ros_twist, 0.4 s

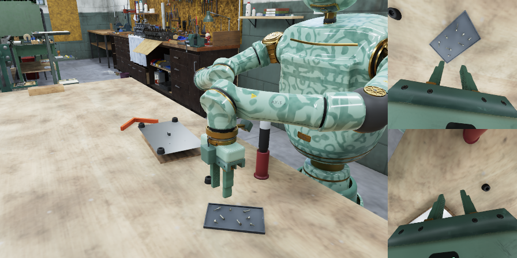R 456 -89 870, 0 0 -100, 50 86 0, 38. L 632 174 871, 0 1 -100, 0 100 1, 38. Base. Camera 958 655 1251, -44 -82 -37, -88 48 -2

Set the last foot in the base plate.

right_twist: {linear: {x: 0.021, y: 0.019, z: -0.007}, angular: {x: 0.00, y: 0.00, z: -0.56}}
right_gripper: {position: 0.043}
left_twist: {linear: {x: 0.000, y: 0.000, z: 0.000}, angular: {x: 0.00, y: 0.00, z: 0.00}}
left_gripper: {position: 0.038}
cmd_vel: {linear: {x: 0.000, y: 0.000}, angular: {z: 0.000}}
